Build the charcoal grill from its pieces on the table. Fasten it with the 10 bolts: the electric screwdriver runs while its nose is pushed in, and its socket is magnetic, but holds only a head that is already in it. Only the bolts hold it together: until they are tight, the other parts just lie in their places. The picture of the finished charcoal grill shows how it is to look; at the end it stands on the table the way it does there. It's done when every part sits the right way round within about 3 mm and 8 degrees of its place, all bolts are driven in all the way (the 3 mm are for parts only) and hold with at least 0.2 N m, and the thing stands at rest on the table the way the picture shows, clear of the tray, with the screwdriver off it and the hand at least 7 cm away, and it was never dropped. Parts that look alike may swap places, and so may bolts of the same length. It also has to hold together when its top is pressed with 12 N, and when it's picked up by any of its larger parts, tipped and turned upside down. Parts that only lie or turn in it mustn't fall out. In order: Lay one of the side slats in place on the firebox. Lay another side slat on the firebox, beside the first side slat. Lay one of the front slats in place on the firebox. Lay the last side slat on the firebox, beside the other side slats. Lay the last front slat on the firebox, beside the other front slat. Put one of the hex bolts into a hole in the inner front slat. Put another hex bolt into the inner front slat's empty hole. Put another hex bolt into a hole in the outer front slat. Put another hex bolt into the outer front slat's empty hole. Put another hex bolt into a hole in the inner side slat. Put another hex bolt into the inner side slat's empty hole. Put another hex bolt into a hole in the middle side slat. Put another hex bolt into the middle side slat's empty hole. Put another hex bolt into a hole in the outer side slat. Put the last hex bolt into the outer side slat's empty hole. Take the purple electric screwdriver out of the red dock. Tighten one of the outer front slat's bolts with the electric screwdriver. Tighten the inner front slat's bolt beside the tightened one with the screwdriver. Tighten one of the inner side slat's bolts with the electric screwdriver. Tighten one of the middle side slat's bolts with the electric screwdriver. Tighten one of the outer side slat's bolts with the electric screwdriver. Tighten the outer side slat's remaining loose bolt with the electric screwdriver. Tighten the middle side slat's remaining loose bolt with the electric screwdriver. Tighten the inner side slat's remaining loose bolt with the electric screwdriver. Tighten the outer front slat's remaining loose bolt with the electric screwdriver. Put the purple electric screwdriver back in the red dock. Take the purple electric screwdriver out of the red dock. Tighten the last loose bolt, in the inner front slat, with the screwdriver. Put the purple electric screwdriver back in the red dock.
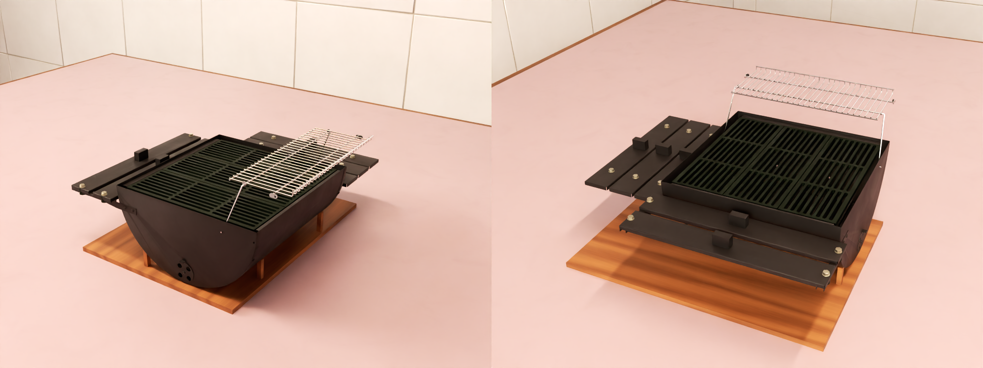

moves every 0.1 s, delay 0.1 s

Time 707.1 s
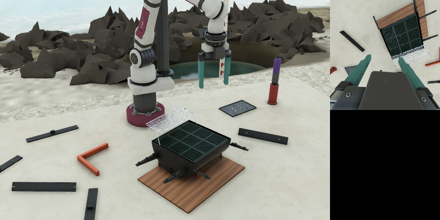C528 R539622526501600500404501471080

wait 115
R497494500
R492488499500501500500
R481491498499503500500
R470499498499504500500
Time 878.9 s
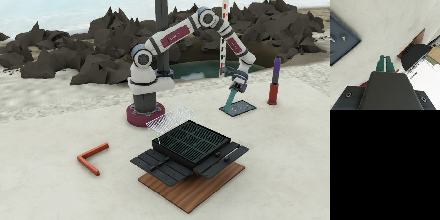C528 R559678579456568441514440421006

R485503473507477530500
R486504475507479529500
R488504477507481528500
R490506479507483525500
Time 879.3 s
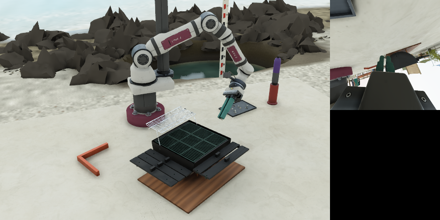C528 R553679568450554432561466428006

R491507482506486522500
R491509486505489518500
R493511489504492514500
R496513494502495509500
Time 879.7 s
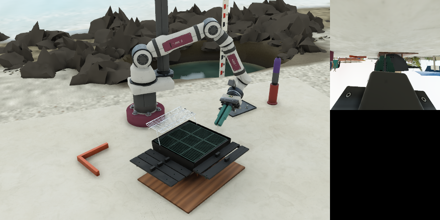C528 R549683560448545427580494440006

R499514498
R500510499
R500506500
R500504500501500500500
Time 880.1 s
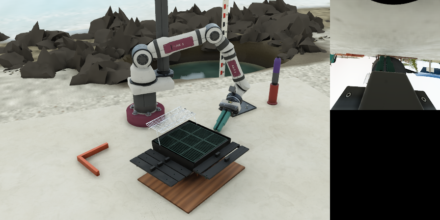C528 R549687559448543426581499442006

hold
R501501500
R501502501
hold
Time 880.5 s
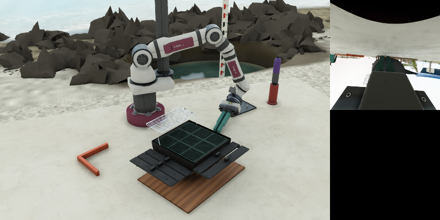C528 R549688559447543427581500442006

hold
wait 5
R501502500501500499508
hold
hold
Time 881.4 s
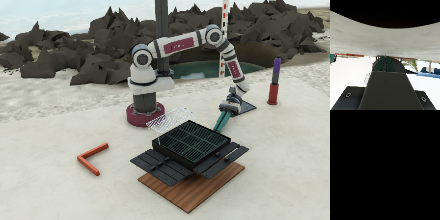C528 R549688559447543426581500442006

R500500500
R500497501500501499500
R501490502500503497500
R502485502501507494500
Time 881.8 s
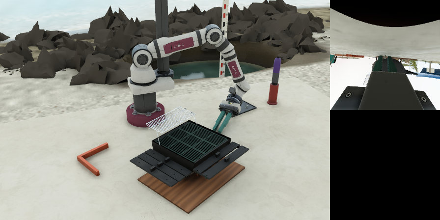C528 R549688559448543427581499441014

R501488501502514488500
R500492500503520482500
R500494500504525479500
R500494500505528476500
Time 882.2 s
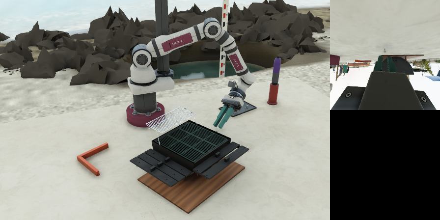C528 R549683560443555439567488427014

R499495500505528475500
R499496500505528475500
R500497500505528476500
R500497500505528476500
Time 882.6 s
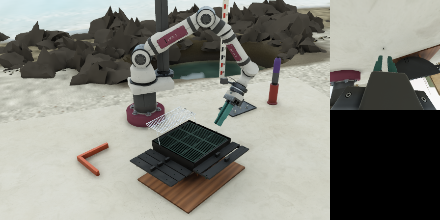C528 R549681560449580467524477406014

R499498500504527477500
R499499500504526478500
R500499500504523480500
R501499500504520482500
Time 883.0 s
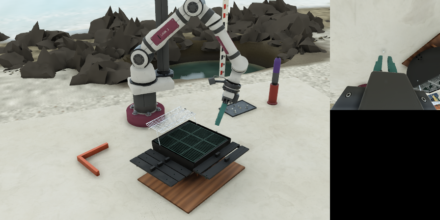C528 R549680560472595490476483404014

R500501500503517485500
R499502500502514488500
R499503500502511490500
R500503499501508493500
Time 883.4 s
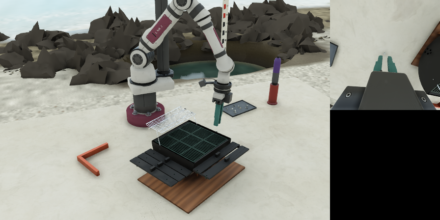C528 R549681560494600499448496414014

hold
R500501500
hold
hold
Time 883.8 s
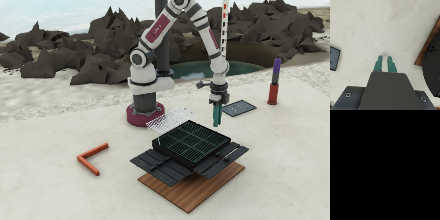C528 R549682559500600500442500418014

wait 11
R500504501
R500509501
R500511500
R500511500
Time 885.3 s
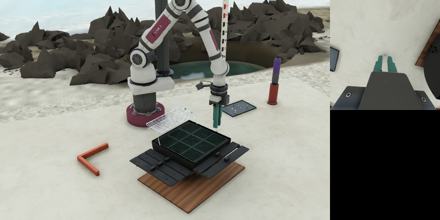C528 R549684560500600500442500418014

R500510500
R501507500
R501504500
R500502500
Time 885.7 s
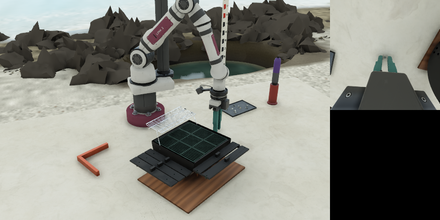C528 R549688560500600500442500418014

R500501500
R500501500
hold
hold
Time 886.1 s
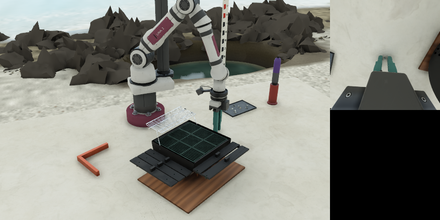C528 R549689560500600500442500418014

R500500500501500500497
hold
hold
R500500500500500500497
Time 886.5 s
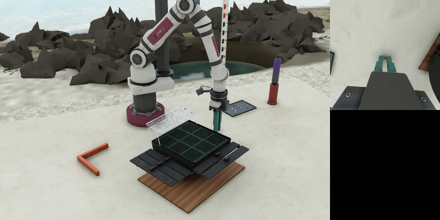C528 R549689560500600501442501418011

hold
R500500500499500500497
hold
hold
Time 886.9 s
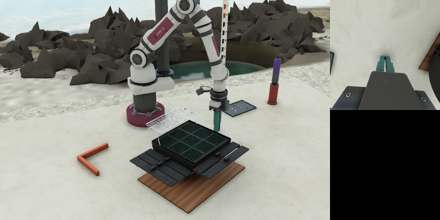C528 R549689560500600500442500418005

hold
R499501500
R499502500501500500507
hold
R499503500500500500500
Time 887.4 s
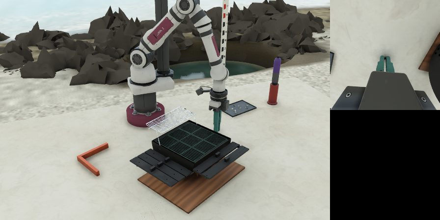C528 R549689560500600500442501418005

hold
R500502500
hold
hold
hold
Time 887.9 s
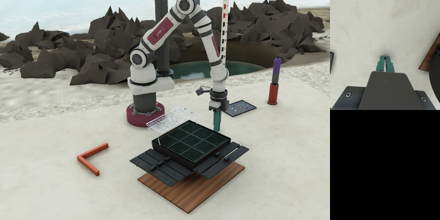C528 R549689560500600500442501418005

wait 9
R500501500500500500504
R500493499500499500500
R500483497500496500500
R501477490500488500500
R502476483500479500500
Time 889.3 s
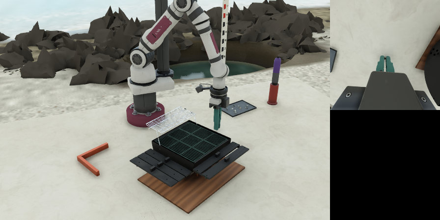C528 R549684559501600500447501415005

R504477476500471501500
R506479471499465501500
R506481468499462500500
R504482467499462500500
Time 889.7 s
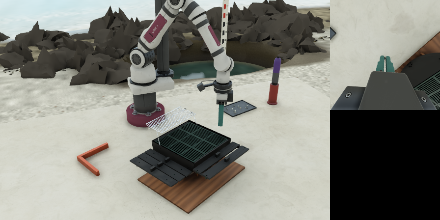C528 R551674548500600501490501400005

R505484467499461500500
R506485468499460500500
R506485468499460500500
R505486468499460500500
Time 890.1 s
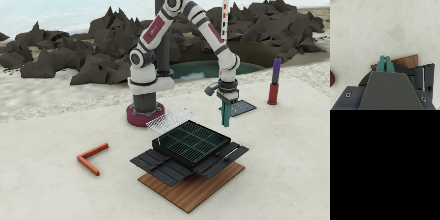C528 R553667533500600501548501412005

R505488468499460500500
R506490469499460500500
R506493471499462500500
R506496472499466500500
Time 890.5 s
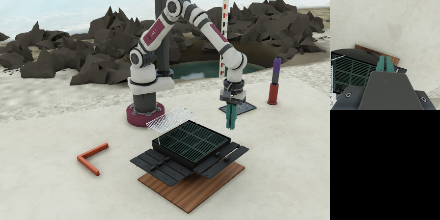C528 R556662519499600501589501455005

R505498475499470500500
R505500479500474499500
R504505483500479499500
R502509487499484500500
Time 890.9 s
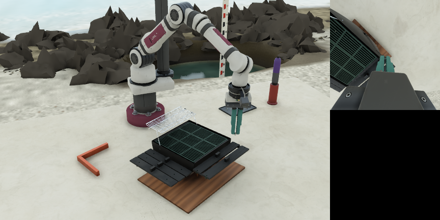C528 R558661509499600501600501497005

R500511493499491500500
R500510498
R500506500
R500502500
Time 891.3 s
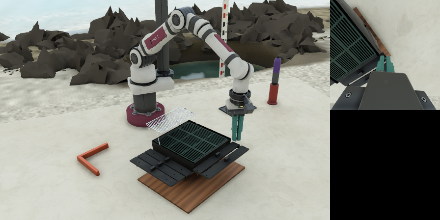C528 R558666507499600500600501508005

hold
R500500500500499500500
hold
hold
hold
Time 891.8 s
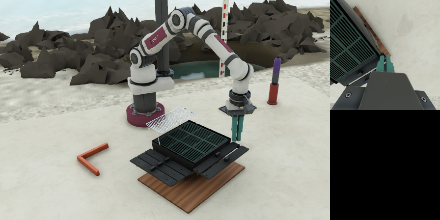C528 R558666507499600500600501509005

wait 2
R500500500500499500490
R500501499500496500500
R500502498500493500500
R500502499500491500500
R500502500500491500500
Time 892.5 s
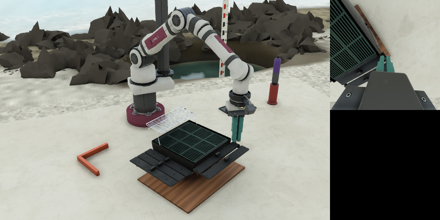C528 R558666506499600500599501515005

R500503500500492500500
R500503500500494500500
R500503500500497500500
R500503500500499500500
